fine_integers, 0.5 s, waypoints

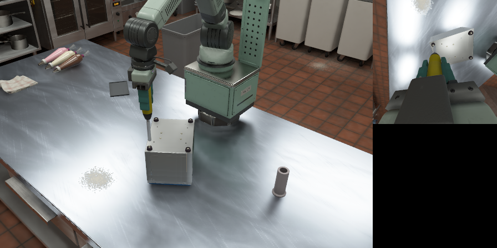R 510 84 329, 0 0 -100, -86 -51 1, 32. Camera 1136 790 892, -62 -54 -57, -66 75 0
50962,8366,32875,27295,-15470,-49,3226

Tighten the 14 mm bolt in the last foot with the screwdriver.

51432,8530,31634,27317,-15501,9,29
